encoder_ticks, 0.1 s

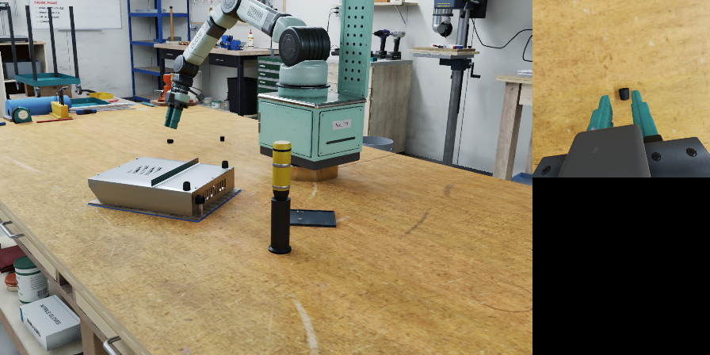R joints 95 65 19 78 3 38 -89, 136 -603 832, 33 0 -94, 0 -100 0, 28. Camera 1094 1133 1217, -61 -74 -29, -78 63 1
3133,2788,2268,2931,2080,2476,1030,28

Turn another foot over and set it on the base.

3266,2859,2398,2920,2129,2487,897,28
